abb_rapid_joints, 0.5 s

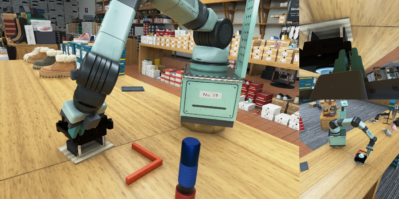R joints -48 63 24 81 114 -66 135, 368 400 115, 48 -33 -82, 51 86 -5, 11. Camera 81 870 389, 17 -93 -32, -98 -19 4
MoveAbsJ [-48.0,63.1,23.7,81.2,114.1,-65.6,134.7], vmax, fine, tool0;
g_MoveTo 11.3;

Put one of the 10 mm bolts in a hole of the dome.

MoveAbsJ [-48.7,58.3,24.5,85.8,113.7,-65.8,135.2], vmax, fine, tool0;
